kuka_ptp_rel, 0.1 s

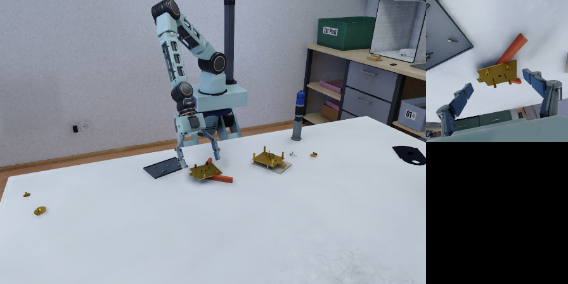R joints 69 43 39 119 26 1 -76, 528 -231 49, 57 7 -82, -12 99 0, 126. Torso joints 293. Base. Camera 1588 -572 663, -85 31 -43, 35 94 -1

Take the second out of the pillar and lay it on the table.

PTP_REL {A1 0.33, A2 -0.37, A3 0.22, A4 0.29, A5 -0.01, A6 0.14, A7 0.05}
